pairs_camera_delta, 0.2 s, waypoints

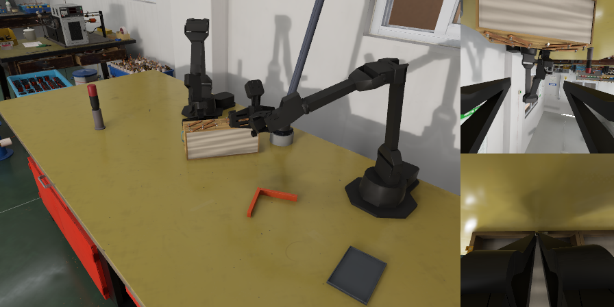R -107 -49 1361, 22 93 -30, 95 -14 28, 2. L 32 -129 1098, -39 -20 90, -91 20 -36, 66. Camera 664, 1 -86 -50

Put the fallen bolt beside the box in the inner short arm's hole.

R: position x=-3 y=-5 z=+3 rotation rx=+0.0 ry=+0.1 rz=+0.0 grip=-2 | L: position x=+0 y=+0 z=+0
